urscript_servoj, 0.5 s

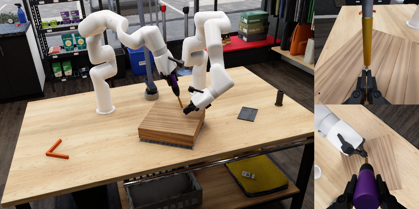R joints 27 -1 8 105 14 61 -10, 476 10 340, 10 32 -94, 64 -74 -18, 36. L joints -3 13 11 128 69 62 -134, 485 89 148, -8 -84 -54, -100 9 0, 2. Camera 1753 -376 946, -85 20 -49, 26 96 -6
servoj([0.4673, -0.0214, 0.1384, 1.8365, 0.2384, 1.0685, -0.1700]) # right
rq_move(151) # right
servoj([-0.0441, 0.2239, 0.1999, 2.2387, 1.1983, 1.0755, -2.3460]) # left
rq_move(250) # left

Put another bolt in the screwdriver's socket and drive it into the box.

servoj([0.4668, -0.0234, 0.1378, 1.8346, 0.2398, 1.0697, -0.1708]) # right
rq_move(255) # right
servoj([-0.0432, 0.2115, 0.2006, 2.2392, 1.1950, 1.0798, -2.3335]) # left
rq_move(255) # left
